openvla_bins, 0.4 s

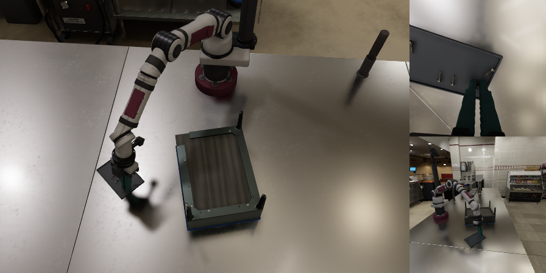R -260 166 1190, -11 68 73, 83 46 -30, 6. Camera 1108, 0 -54 -84

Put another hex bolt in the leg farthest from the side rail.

130 121 120 130 129 127 0
